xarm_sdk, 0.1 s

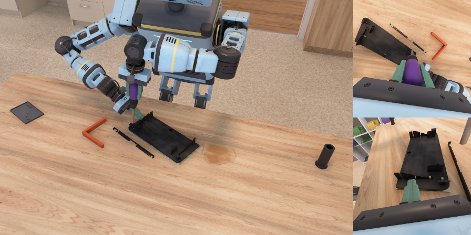R 356 -89 30, 14 84 -52, 99 -17 -1, 0. L 470 -57 241, -2 -13 -99, 0 -99 13, 34. Base. Camera 1341 382 942, -73 -22 -65, -30 95 1
right.set_servo_cartesian([356.4, -88.8, 29.9, -179.3, -58.6, 79.4])
right.set_gripper_position(0)
left.set_servo_cartesian([469.5, -57.2, 240.9, 172.7, 1.1, -0.2])
left.set_gripper_position(265)
base.move(0.0, 0.0, 0.0)

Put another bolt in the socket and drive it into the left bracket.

right.set_servo_cartesian([355.7, -90.0, 30.0, -178.9, -58.0, 79.2])
left.set_servo_cartesian([491.6, -36.9, 247.7, 168.0, 1.9, -0.3])
left.set_gripper_position(195)
